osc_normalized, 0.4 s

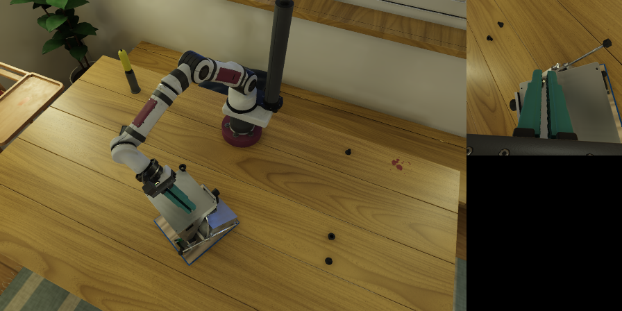R 486 47 242, 3 68 -74, 68 -56 -48, 6. Camera 768 315 1054, -51 -23 -83, -41 91 -1

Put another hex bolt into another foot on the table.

[-0.052, 0.533, 0.020, 0.192, -0.197, 0.360, 1.00]
